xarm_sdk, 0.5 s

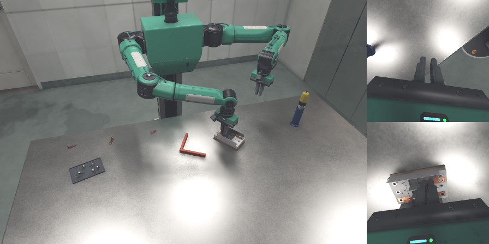R 593 144 60, 0 -2 -100, -81 -59 1, 4. L 434 401 153, 0 0 -100, -81 -58 1, 11. Base. Camera 1457 -287 943, -74 19 -65, 25 97 -1
right.set_servo_cartesian([592.6, 143.6, 60.3, 179.6, -0.8, -53.8])
right.set_gripper_position(30)
left.set_servo_cartesian([434.4, 401.1, 152.6, 179.7, -0.1, -54.5])
left.set_gripper_position(83)
base.move(0.0, 0.0, 0.0)

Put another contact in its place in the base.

right.set_servo_cartesian([592.8, 143.4, 51.0, 179.6, -0.8, -53.8])
right.set_gripper_position(34)
left.set_servo_cartesian([434.4, 400.9, 152.6, 179.7, 0.0, -54.6])
base.move(0.0, 0.1, 0.0)
